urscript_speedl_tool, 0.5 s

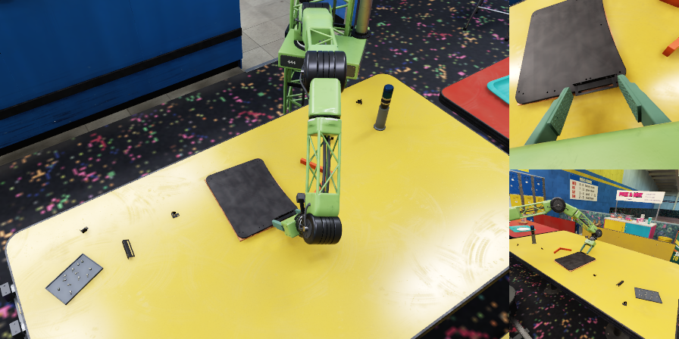R 71 1184 870, -36 67 66, 88 0 48, 79. Base. Camera 1971, -2 73 68, 100 3 0

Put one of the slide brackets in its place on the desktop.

speedl(in_tool([-0.001, 0.001, 0.011, 0.00, 0.00, 0.00]), a=5)
rq_move(159)
set_base([0.000, 0.000, 0.000])
